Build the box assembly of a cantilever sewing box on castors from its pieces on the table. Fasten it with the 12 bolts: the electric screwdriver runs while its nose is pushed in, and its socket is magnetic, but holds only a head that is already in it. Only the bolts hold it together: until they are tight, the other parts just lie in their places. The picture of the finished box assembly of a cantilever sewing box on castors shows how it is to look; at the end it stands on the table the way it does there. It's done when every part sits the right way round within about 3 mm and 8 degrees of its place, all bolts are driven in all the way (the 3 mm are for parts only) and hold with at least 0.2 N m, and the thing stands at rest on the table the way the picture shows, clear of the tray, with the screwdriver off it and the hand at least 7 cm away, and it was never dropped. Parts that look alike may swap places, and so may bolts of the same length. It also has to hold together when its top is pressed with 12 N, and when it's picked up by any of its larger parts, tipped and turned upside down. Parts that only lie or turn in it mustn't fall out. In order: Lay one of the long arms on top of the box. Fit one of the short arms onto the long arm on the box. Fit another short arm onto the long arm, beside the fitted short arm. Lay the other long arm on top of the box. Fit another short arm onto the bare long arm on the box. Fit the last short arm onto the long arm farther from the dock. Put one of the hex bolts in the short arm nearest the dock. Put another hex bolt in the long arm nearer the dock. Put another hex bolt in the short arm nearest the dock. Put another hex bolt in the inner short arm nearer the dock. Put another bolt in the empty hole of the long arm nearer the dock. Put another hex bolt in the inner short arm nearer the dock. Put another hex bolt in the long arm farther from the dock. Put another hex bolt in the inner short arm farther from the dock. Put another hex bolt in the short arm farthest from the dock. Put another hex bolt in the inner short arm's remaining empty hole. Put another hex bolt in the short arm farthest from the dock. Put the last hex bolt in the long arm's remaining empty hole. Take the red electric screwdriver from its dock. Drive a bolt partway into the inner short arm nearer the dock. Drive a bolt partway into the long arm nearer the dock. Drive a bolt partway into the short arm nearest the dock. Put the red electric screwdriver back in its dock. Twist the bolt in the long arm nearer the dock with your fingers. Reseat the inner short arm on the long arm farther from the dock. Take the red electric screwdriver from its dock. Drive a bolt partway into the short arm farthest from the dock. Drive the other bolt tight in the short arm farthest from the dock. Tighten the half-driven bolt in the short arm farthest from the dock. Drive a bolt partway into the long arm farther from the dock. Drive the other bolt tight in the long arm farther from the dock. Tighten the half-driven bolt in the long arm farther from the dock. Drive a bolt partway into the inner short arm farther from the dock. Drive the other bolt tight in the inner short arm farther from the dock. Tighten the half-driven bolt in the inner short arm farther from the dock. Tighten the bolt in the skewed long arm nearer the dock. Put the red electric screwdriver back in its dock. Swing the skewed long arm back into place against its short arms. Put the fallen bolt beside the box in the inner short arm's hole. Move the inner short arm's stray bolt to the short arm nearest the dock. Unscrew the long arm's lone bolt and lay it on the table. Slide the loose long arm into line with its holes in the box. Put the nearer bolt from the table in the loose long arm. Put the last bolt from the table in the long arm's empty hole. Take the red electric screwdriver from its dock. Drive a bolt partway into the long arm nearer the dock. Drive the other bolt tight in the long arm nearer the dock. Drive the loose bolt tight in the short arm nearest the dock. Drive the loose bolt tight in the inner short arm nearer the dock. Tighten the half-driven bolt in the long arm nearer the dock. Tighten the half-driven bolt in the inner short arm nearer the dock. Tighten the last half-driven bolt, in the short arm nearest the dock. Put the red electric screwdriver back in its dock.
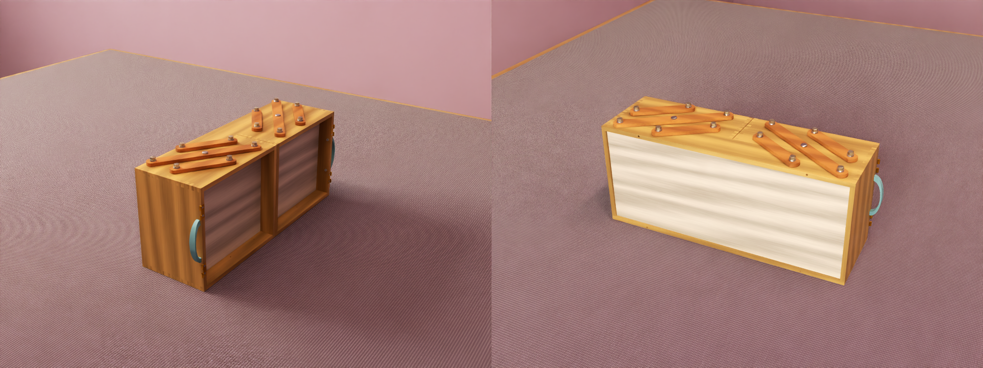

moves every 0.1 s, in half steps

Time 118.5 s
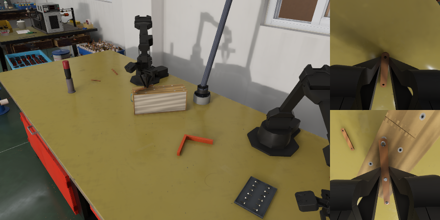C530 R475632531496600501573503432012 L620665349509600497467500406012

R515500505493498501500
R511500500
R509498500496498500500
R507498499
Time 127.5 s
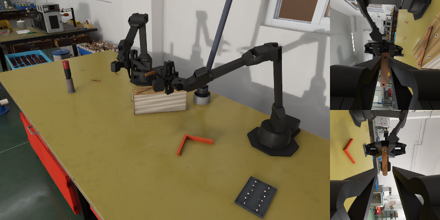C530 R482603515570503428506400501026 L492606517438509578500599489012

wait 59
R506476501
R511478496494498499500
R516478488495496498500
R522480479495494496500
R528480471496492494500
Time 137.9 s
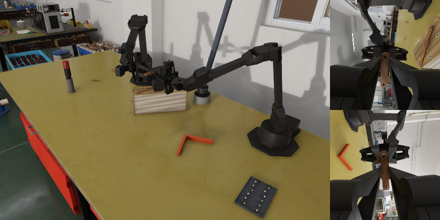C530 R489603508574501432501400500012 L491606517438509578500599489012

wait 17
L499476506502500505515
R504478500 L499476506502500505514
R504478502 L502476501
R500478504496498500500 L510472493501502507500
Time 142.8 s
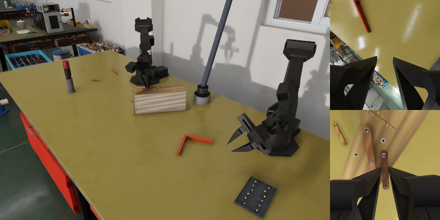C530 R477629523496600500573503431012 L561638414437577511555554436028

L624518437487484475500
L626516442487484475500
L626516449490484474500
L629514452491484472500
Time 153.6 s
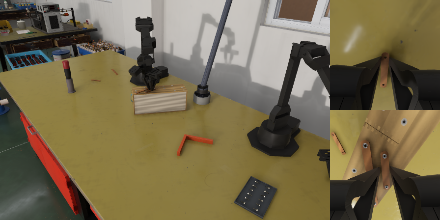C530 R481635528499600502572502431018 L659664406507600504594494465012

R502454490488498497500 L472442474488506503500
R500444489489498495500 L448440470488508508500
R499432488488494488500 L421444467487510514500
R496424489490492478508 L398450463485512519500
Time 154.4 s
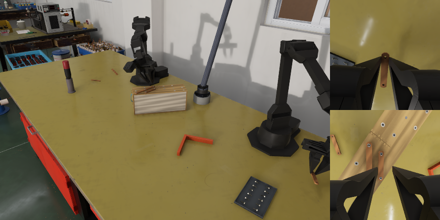C530 R481624527528596502578478441026 L631652399487599494589509455012

R498410490469484418500 L359464487491514531500
R499408488461488417500 L357464491491514529500
R500412489451496419500 L357460496491514529500
R499418488445506423500 L358458500492514532500
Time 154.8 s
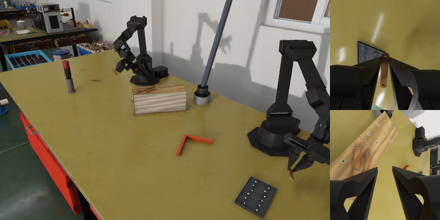C530 R481615525567573490563437455026 L609648398471596493583521448012

R500422485438516428500 L361456506492514532500
R499426482435526434500 L363454513495514531500
R497432481434536442500 L365452523497514531500
R498436479433546448500 L363452527500514530500
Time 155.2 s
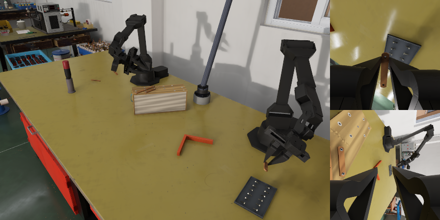C530 R481607522584538462530408475026 L588643402456590497574534442012

R499442478438550457500 L365452532501514531500
R503450473447550466500 L367452537501514531500
R509456471459544475500 L369452544503514532500
R519460471466534483500 L371452548506514531500
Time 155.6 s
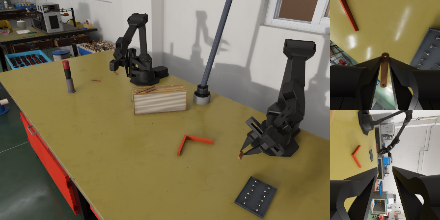C530 R481603517575510434510401496026 L568638409443582504563547438012

R525462478476522489500 L373450555508514530500
R522466486484512493500 L374452562509514528500
R516468494 L375452569511516529500
L378452577511516529500
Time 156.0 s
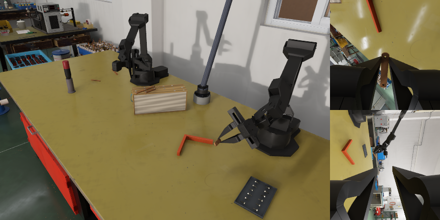C530 R484602514570503428506400502026 L549633420433573515550559436012

L383450581514516528500
L385450587514516528500
L389448593516516527500
L393448597519516526500
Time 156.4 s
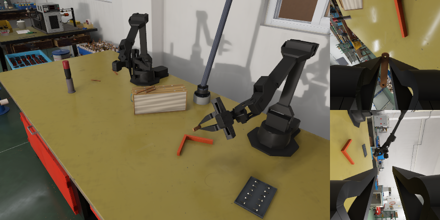C530 R484602514570503428506400502026 L533628434426562527536570439012

L400448602520518524500
L404446606520518524500
L411446611523518523500
L417446616523518521500
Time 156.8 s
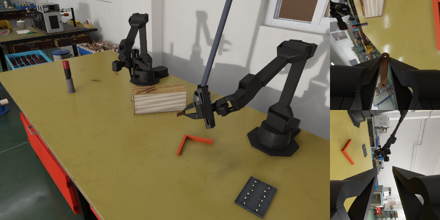C530 R484602514570503428506400502026 L519622452424550542522581445012

L422446621526518520500
L426446622526518520500
L430444627527518519500
L436444629529518517500
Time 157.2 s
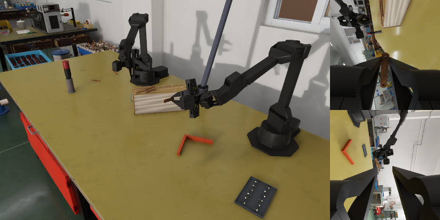C530 R484602514570503428506400502026 L509617471426537556511589456012

L441442632530520516500
L447442634531520514500
L452440636533520510500
L457440641533520508500
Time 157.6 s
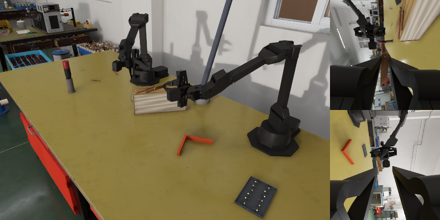C530 R484602514570503428506400502026 L501612492431524568504596471012

L461444636533518508500
L464448626530516507500
L467454608525512507500
L468458586519510506500
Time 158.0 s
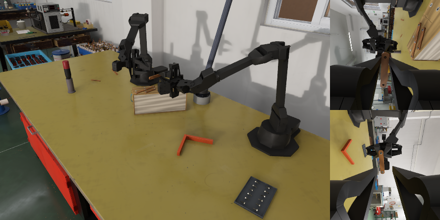C530 R484602514570503428506400502026 L496607511437512576501599485012

L472464562
L475466541508502506500
L480470524
hold
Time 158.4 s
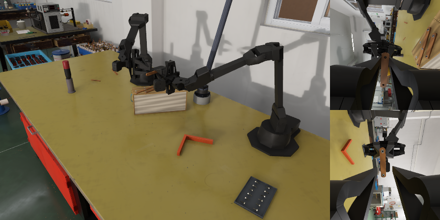C530 R484602514570503428506400502026 L493606517438510578500599488012

hold
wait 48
R506478501
R511480496494498499500
R516484489496496498500
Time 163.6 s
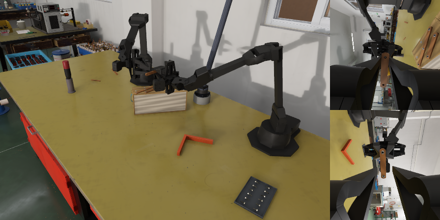C530 R484602514570503428506400502026 L492606517438509578500599488012

R522486479497492497500
R526488472500490496500
R526486470
R526484472497492497500
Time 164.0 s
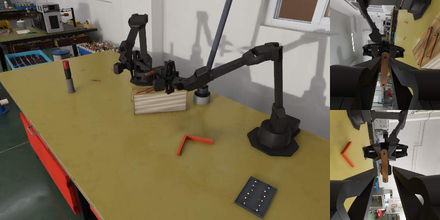C530 R486603512572503430504400500026 L492606517438509578500599488012

R524480476
R520480480
R515478485495498498500
R510478487
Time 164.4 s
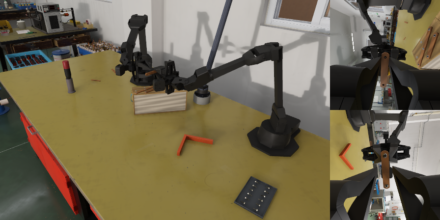C530 R489603508573502432503400500026 L492606517438509578500599488012

hold
hold
hold
R506476496496500498483
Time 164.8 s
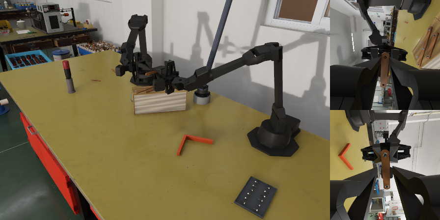C530 R489603508573502432503400500025 L492606517438509578500599488012

hold
R505476498
R505478498494498499500
hold
R507478499494498499496
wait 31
L500472504502502505514
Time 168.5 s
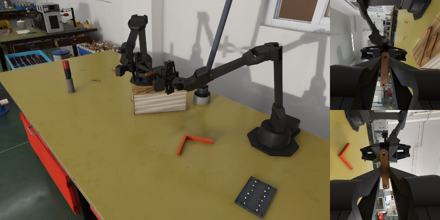C530 R489603507573502432502400499012 L492606517437510577501599488012

R505478498
hold
R499478502 L505470498
R493478506496498500500 L514466489503500508500
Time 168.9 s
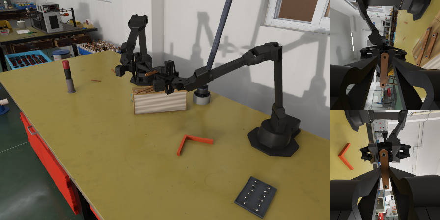C530 R489603507573502432502400499012 L492607517438510578501599488026

R486484511500494504500 L527466473500500509500
R477490516506488507500 L541464453
R468496523513478515500 L548462441
R461502529521468522500 L551466435
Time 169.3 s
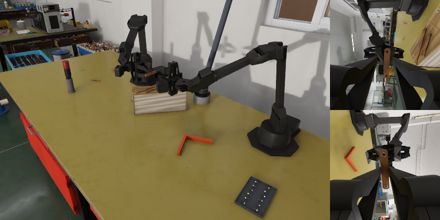C530 R488605510578508437505400494012 L497606513438510578501599488026

R459516532531462534500 L547470444501500507500
R458526536540458544500 L541472457
R460530537544460553500 L530472472
R459532539547464561500
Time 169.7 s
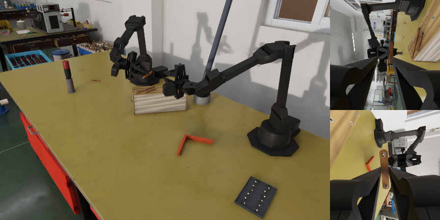C530 R482610516585535461527407475012 L503606505438510578501599488026

R456528535547474567500
R455524532544482572500
R462516531540492577500
R465512530535500579500 L504472495
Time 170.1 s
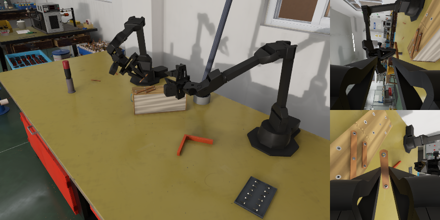C530 R476616521572568483557429458012 L503606505438510578501599488026

R465510528527510582500
R462506527520518583500
R463498525512522580500
R465496519505522572500
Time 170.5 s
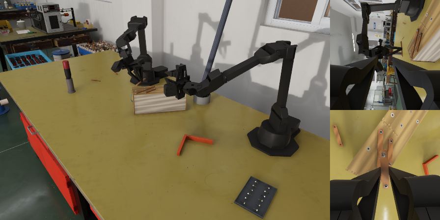C530 R469624527530595498576475441012 L504606505438510578501599488026

R469500517501520562500
R476506515500518550500
R483508510498512534500
R491510505497506521500
